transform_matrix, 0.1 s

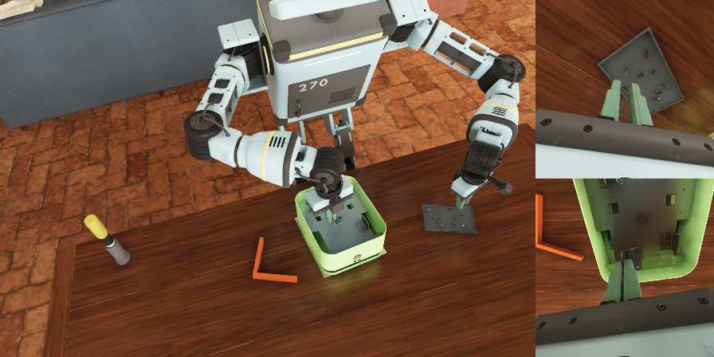R 523 -137 956, -1 3 -100, -21 98 3, 1. L 511 279 820, 0 0 -100, 37 -93 0, 14. Base. Camera 1095 -323 1862, -64 5 -77, 23 97 -13
right matrix: -0.978 -0.210 -0.007 0.523 -0.210 0.977 0.033 -0.137 0.000 0.034 -0.999 0.956; gripper: 0.001
left matrix: 0.931 0.365 0.000 0.511 0.365 -0.931 -0.001 0.279 -0.001 0.001 -1.000 0.820; gripper: 0.014
base: 0.000 0.000 0.000

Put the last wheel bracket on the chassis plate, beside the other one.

right matrix: -0.993 -0.115 -0.004 0.527 -0.115 0.993 0.002 -0.151 0.004 0.003 -1.000 0.924; gripper: 0.000
left matrix: 0.931 0.366 0.001 0.512 0.366 -0.931 -0.001 0.279 0.000 0.001 -1.000 0.820
